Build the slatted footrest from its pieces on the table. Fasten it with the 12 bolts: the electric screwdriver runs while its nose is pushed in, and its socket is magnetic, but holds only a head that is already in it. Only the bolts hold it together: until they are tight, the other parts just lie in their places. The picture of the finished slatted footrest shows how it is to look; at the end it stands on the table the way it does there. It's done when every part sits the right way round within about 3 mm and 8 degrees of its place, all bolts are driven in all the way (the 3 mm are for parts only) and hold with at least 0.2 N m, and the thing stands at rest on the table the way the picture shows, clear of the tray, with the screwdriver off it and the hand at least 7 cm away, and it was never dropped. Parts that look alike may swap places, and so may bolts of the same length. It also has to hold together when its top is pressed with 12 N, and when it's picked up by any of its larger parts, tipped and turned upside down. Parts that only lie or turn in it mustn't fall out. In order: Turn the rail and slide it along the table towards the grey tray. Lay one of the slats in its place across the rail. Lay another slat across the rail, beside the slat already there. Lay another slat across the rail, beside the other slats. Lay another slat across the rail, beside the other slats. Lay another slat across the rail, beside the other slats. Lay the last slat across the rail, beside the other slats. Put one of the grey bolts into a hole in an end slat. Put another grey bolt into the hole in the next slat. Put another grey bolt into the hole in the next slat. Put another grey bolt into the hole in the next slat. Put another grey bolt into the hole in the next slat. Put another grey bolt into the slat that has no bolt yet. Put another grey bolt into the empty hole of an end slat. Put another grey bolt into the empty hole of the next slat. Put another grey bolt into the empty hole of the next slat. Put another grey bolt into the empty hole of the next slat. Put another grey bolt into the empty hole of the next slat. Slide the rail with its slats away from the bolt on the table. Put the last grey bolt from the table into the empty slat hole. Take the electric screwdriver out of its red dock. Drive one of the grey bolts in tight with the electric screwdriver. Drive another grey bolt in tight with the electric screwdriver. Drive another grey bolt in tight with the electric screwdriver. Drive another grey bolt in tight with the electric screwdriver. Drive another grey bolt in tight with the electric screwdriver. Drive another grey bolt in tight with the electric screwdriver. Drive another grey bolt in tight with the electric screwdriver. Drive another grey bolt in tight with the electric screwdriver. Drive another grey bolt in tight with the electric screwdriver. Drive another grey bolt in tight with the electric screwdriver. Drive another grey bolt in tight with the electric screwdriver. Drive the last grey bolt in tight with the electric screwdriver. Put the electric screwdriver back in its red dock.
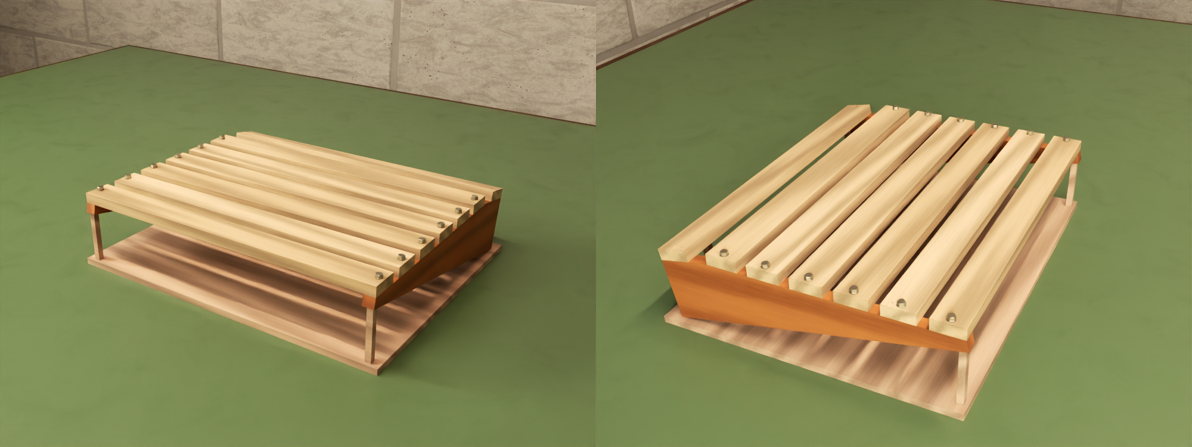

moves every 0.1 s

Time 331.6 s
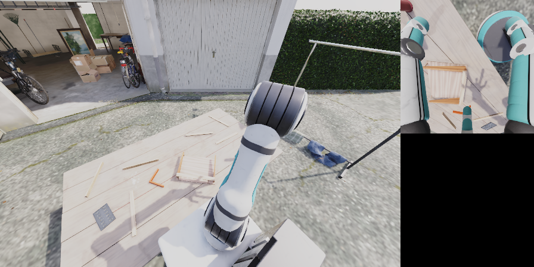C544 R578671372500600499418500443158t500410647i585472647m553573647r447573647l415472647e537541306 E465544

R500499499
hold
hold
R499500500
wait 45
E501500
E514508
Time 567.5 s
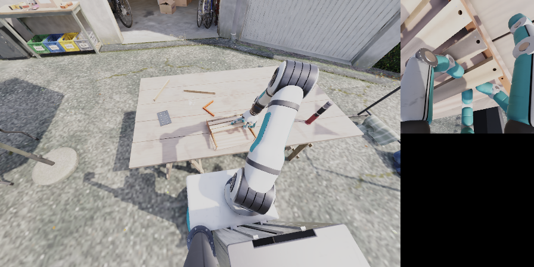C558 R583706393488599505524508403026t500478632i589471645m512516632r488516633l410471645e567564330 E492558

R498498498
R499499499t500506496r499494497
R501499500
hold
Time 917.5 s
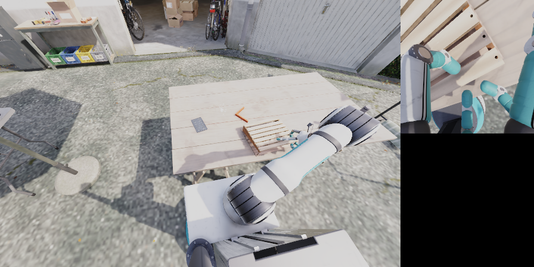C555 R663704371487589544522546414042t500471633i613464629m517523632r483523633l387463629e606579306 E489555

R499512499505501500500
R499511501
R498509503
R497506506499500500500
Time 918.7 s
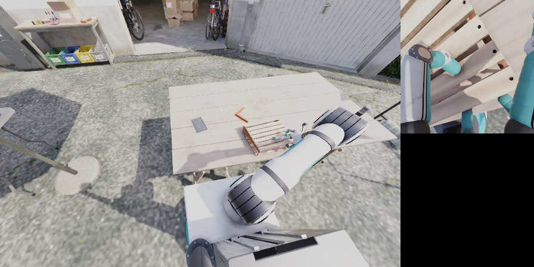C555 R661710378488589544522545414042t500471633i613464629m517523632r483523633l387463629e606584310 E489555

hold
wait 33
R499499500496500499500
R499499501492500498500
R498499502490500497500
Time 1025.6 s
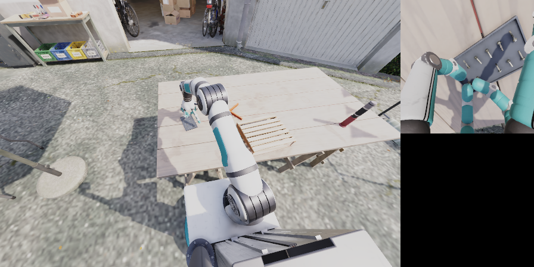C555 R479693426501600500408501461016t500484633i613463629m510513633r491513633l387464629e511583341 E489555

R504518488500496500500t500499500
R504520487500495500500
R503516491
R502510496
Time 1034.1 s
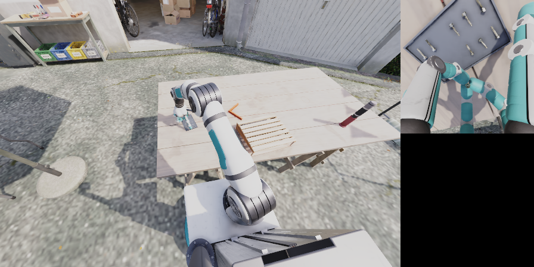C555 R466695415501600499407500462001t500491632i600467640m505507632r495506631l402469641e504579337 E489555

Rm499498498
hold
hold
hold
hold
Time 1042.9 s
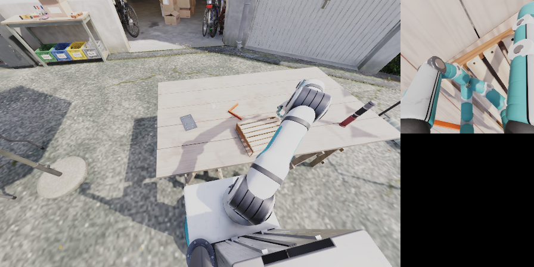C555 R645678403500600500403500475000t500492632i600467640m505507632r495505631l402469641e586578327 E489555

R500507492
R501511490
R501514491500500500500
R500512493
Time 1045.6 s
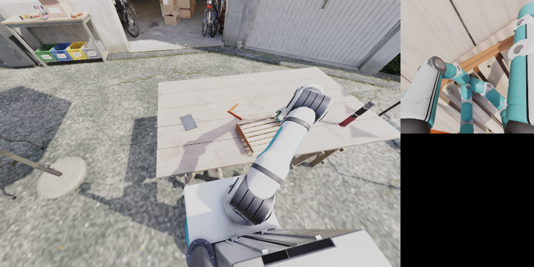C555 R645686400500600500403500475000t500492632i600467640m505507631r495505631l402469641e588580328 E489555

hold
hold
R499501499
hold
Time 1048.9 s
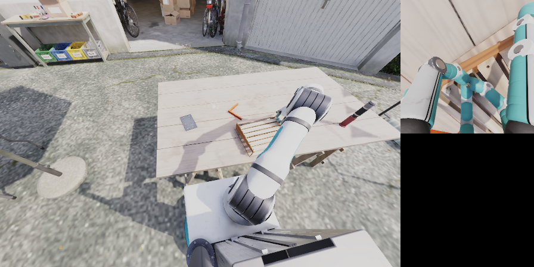C555 R645686399500600500403500475000t500493632i600467640m504506632r495504631l402469641e588579327 E489555

hold
hold
Rt500502499
hold
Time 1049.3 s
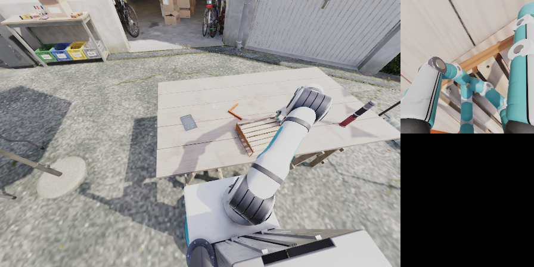C555 R645686399500600500403500475000t500493632i600467640m504505632r496504631l402469641e588579327 E489555

hold
Rr502500499
hold
hold
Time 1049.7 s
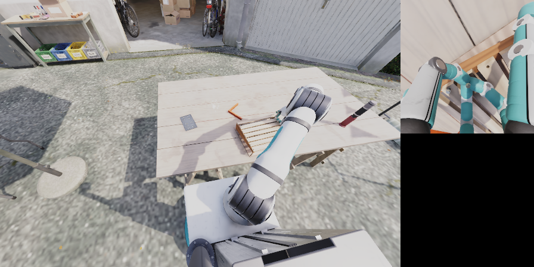C555 R645686399500600500403500475000t500493632i600467640m505505632r496504631l402469641e588579327 E489555

hold
Rt500501499i503499498r501500500
Rt500501500i501500500m499500500r501500500
Rt500499500m500501500r500501500
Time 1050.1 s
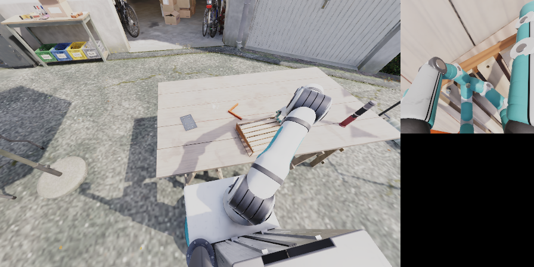C555 R645686399500600500403500475000t500493632i601467639m504505632r496504631l402469641e588579327 E489555

Rm501501500r499501500
Rt500498500i499500501
Rt500498500i499500500m501502500r499502500
Rt500495501i499500500m503505501r497504501
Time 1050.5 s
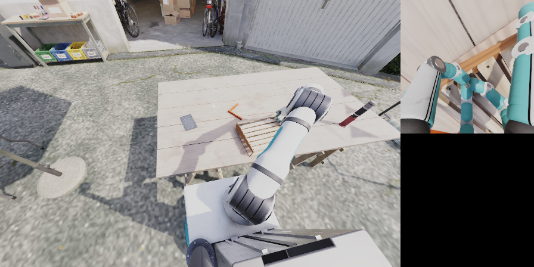C555 R645686399500600500403500475000t500491631i599468640m505506631r495505631l402469641e588579327 E489555

Rt500490501i506498496m506508501r495507501l493498495
Rt500490501i509497493m506509501r496507501l489496492
Rt500492501i511497492r497505501l489496491
Rt500499501i508498493m503505502r498504502l491497493
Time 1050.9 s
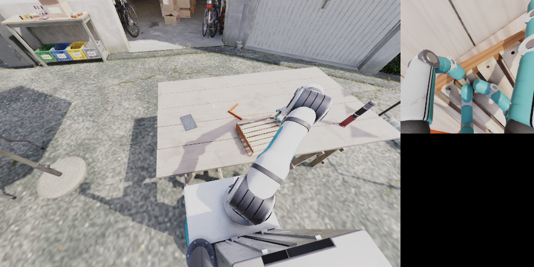C555 R645686399500600500403500475019t500481632i608465633m510514631r491511631l392465634e588579327 E489555

Rt500502500l494498495
Ri503499497m502502502r499503502
R499500499m501502502r499503502
Rm501501502r499503502
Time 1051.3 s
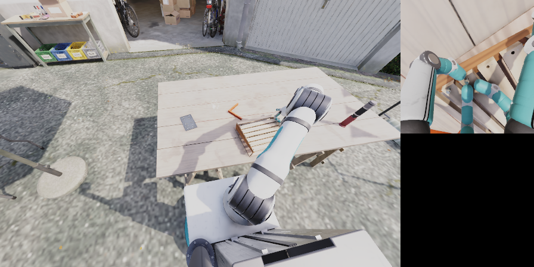C555 R645686399500600500403500475019t500483632i612464630m511515632r491513632l387464630e588579327 E489555

hold
R499499499m500500502r499503502
R499497499
R499493499m500500502r499502502
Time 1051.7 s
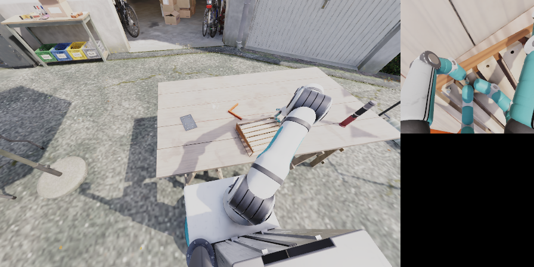C555 R645686399500600500403500475020t500483632i612464629m511515633r490515633l387464630e588579327 E489555

R499486499r499500501
R499477503t500502500m498497499r501497499
R500471513t500502499i499500501m498497498r501497498l501500500
R500472518t500503498i495501504m497497497r502496497l503501503
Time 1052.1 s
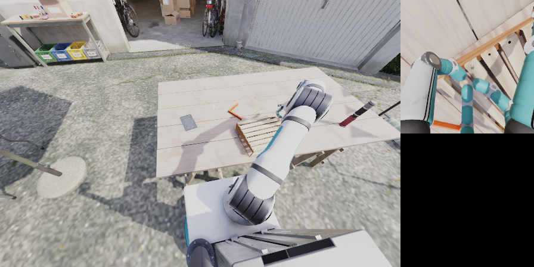C555 R645678402500600500403500475017t500484632i612464629m510513633r490514633l388464630e587577327 E489555

R500484512t500502499i494502505m498497498r502497498l505501504
Ri494502505l506502505
Ri494502505l506502505
R499498498500500500500t500499501i506498495m501501501r499501501l495498496
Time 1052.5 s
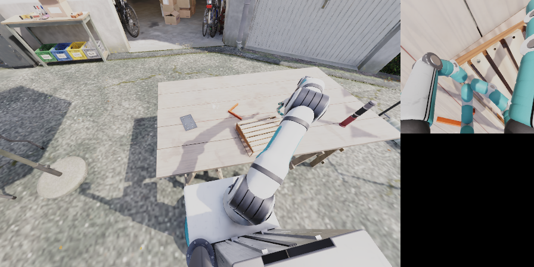C555 R645674405500600500403500475011t500486631i605466636m508511631r492511631l394466635e586579328 E489555

hold
Rt500499501
Rr500501501
Rl498500498
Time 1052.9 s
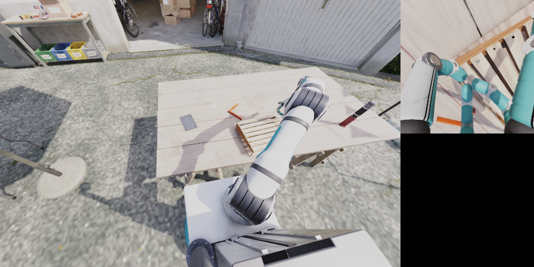C555 R645674405500600499403500475014t500485632i613463629m509512632r491512632l389464631e586579328 E489555

hold
hold
Rl497499497
hold
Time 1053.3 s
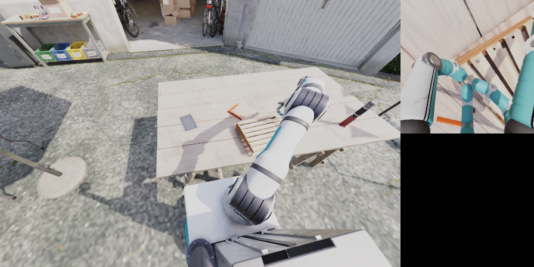C555 R645674405500600499403500475014t500485632i613463629m509512632r491512633l390464631e586579328 E489555

hold
hold
hold
hold
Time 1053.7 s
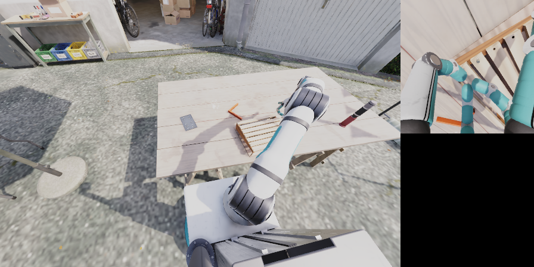C555 R645674405500600499403500475014t500485632i613463629m509512632r491512633l389464631e586579328 E489555

hold
hold
hold
hold
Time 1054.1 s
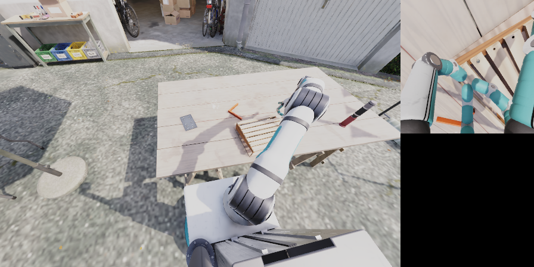C555 R645674405500600499403500475014t500485632i613463629m509512632r491512633l389464631e586579328 E489555

hold
hold
hold
hold
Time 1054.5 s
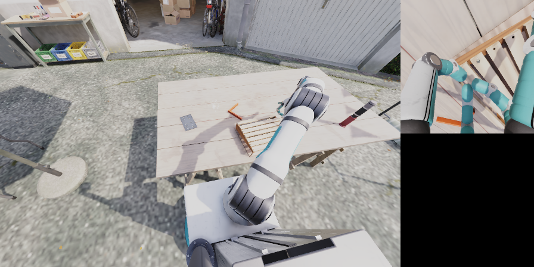C555 R645674405500600499403500475014t500485632i613463629m509512632r491512633l389464631e586579328 E489555

hold
hold
hold
hold
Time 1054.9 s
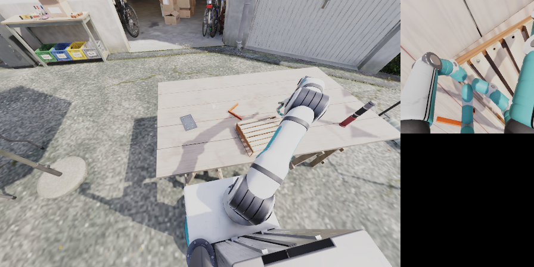C555 R645674405500600499403500475014t500485632i613463629m509512632r491512633l389464631e586579328 E489555

hold
hold
hold
hold
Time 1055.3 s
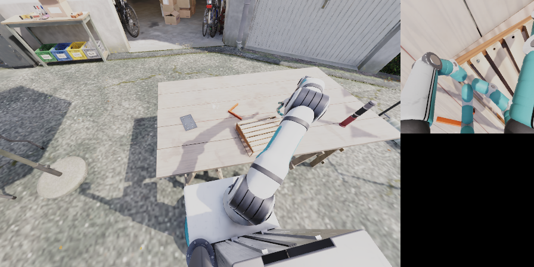C555 R645674405500600499403500475014t500485632i613463629m509512632r491512633l389464631e586579328 E489555

hold
hold
hold
R498499499500501500500
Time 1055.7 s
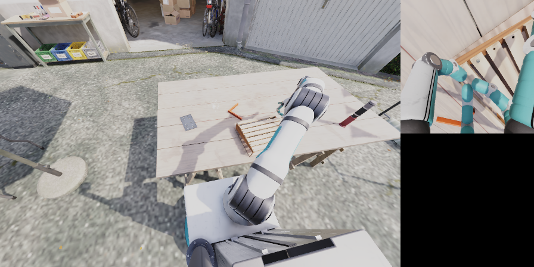C555 R645674405500600499403500475014t500485632i613463629m509512632r491512633l389464631e586579328 E489555

R493498499500503500500
R485496499500507500500
R475494499500512500500
R465494499500517500500
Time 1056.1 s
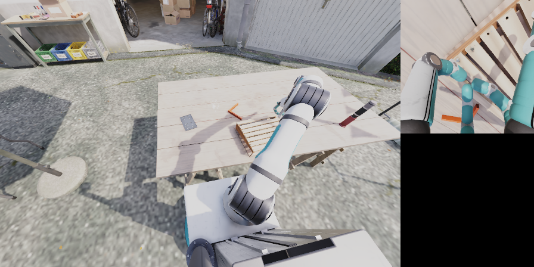C555 R638673405500600499401500488014t500485632i613463629m509512632r491512633l389464631e583575327 E489555

R455494499500522500500
R449495499500525500500
R447496499500526500500
R447497499500526500500
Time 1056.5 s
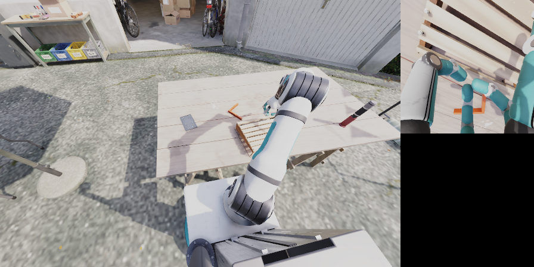C555 R617671405500600499403500525014t500485632i613463629m509512632r491512633l389464631e573564326 E489555

R446498498500527500500
R446499497500527501500
R447499497500526501500
R447498498500526500500
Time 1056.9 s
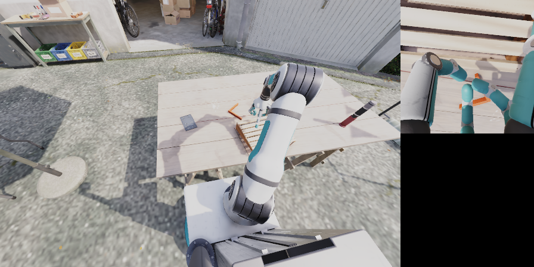C555 R594671405500600500420501560014t500485632i613463629m509512632r491512633l389464631e563557324 E489555

R446499499500527500500
R446500500500527501500
R447500500500526501500
R447499499500526501500
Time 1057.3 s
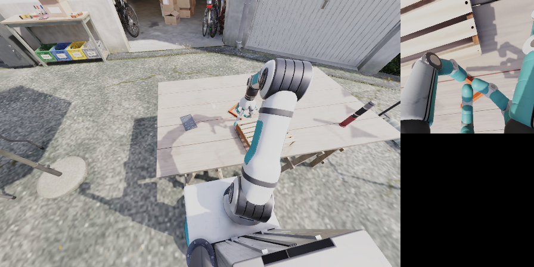C555 R571672405501600499449501586014t500485632i613463629m509512632r491512633l389464631e553552323 E489555

R447498498500527501500
R448498497500527501500
R449499499500527500500
R449499500500526500500
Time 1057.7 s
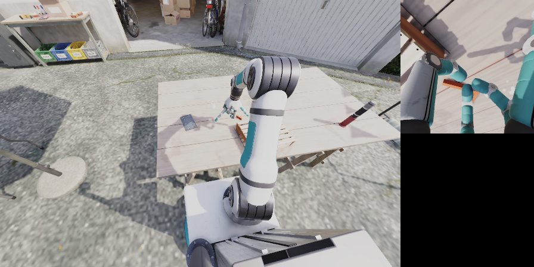C555 R549671405501600499486501599014t500485632i613463629m509512632r491512633l389464631e544550322 E489555

R449500500500526501500
R448499499500527501500
R448499497500527501500
R448499497500526501500
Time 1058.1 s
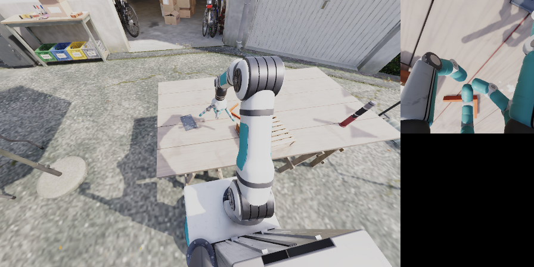C555 R530671405501600499520500598014t500485632i613463629m509512632r491512633l389464631e535550322 E489555

R449499498500526500500
R449500499500527500500
R450504499500526501500
R450508499501525501500
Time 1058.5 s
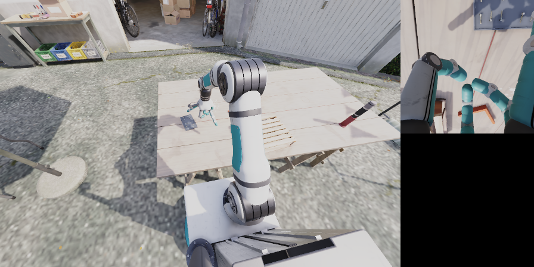C555 R508672405501600499556500583014t500485632i613463629m509512632r491512633l389464631e526552323 E489555

R452514500501525501500
R454518500500524501500
R457524500500522501500
R460526500500520500500
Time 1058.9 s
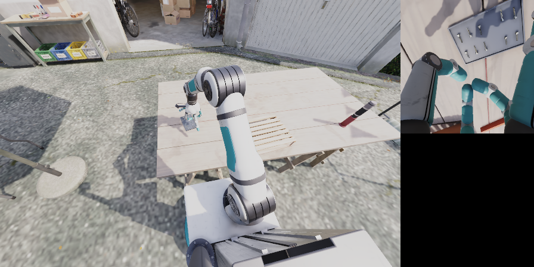C555 R488680406501600499581500559014t500485632i613463629m509512632r491512633l389464631e516559327 E489555

R466526499500517500500
R473524498501514501500
R481518498501510501500
R488511499501506501500
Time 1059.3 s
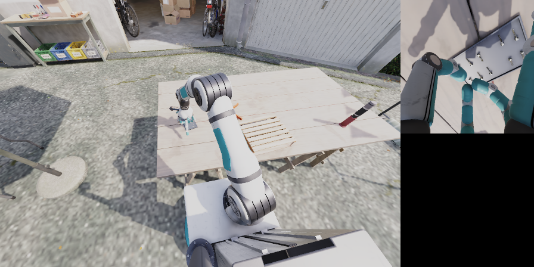C555 R475690405501600499592499540014t500485632i613463629m509512632r491512633l389464631e509567331 E489555

R494505500
R499501499500501501500
hold
R502499499500500500500
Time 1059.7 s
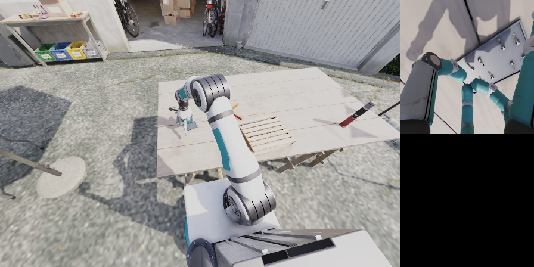C555 R473692405500600500593500538014t500485632i613463629m509512632r491512633l389464631e508568331 E489555

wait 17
Rt500499500m501501500r499501500
R501503503500501500500t500498500m501502500
R501510509500502500500
R501517513500502500500
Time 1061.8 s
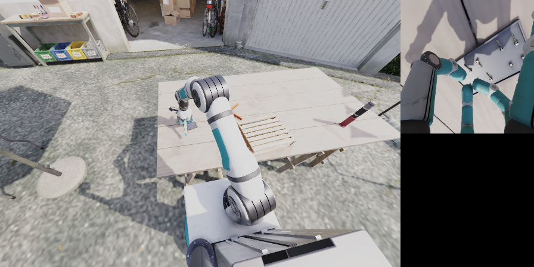C555 R474694407501600499593500537017t500484632i613463629m510513632r491513633l389464631e508570333 E489555

R501520515500503500500
R501517511
R501511505
R501505500501500501500
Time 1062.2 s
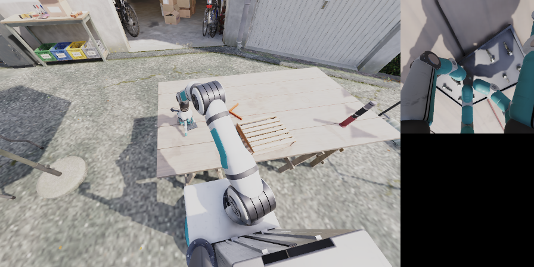C555 R474701412501600499594500534017t500483632i613463629m510514632r490513633l389464631e507578337 E489555

hold
hold
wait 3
R500500500
R501503500
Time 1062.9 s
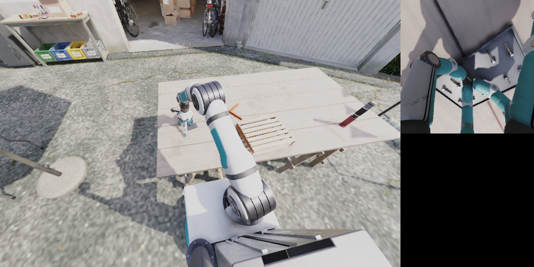C555 R474702412500600500594500534017t500483632i613463629m510514632r490513633l389464631e507578337 E489555

R501505500
R501504500
R501502500t500499501
R501502499
